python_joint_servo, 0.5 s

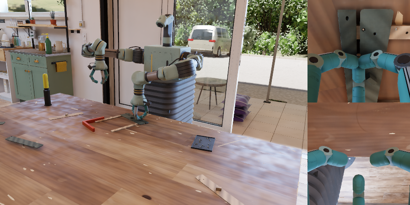R joints 97 63 -80 128 -122 125 -38, 370 -293 175, 0 0 -100, -49 -87 0, 34, tips 0 -25 132, 22 13 133, -22 12 132. L joints 93 19 -108 112 -119 86 80, 418 42 17, 0 -1 -100, 97 23 0, 0, tips 0 7 134, 7 -4 134, -7 -4 133. Torso joints 265. Base. Camera 1549 830 536, -82 -50 -29, -53 85 3
right.servo_j([1.685, 1.105, -1.399, 2.238, -2.124, 2.177, -0.664])
right.gripper.move(0.034)
right.move_thumb(0.000, -0.025, 0.132)
right.move_index(0.022, 0.013, 0.133)
right.move_middle(-0.022, 0.012, 0.132)
left.servo_j([1.622, 0.338, -1.891, 1.947, -2.080, 1.501, 1.404])
left.gripper.move(0.000)
left.move_thumb(0.000, 0.007, 0.134)
left.move_index(0.007, -0.004, 0.134)
left.move_middle(-0.007, -0.004, 0.133)
torso.move(0.265)
base.move(0.000, 0.000, 0.000)

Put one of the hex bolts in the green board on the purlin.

left.servo_j([1.617, 0.338, -1.902, 1.945, -2.091, 1.499, 1.406])
left.move_thumb(0.000, 0.004, 0.132)
left.move_index(0.003, -0.001, 0.131)
left.move_middle(-0.003, -0.002, 0.131)
